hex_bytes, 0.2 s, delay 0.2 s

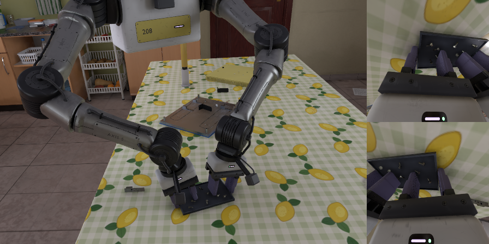R -31 553 613, 19 98 6, -93 20 -31, 43. L 75 554 646, -18 98 -6, -93 -19 -32, 43. Base. Camera 571, -3 47 88, 100 6 0

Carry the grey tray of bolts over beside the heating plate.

7FF7F78038008008008DD8018088028008008008EE800800800
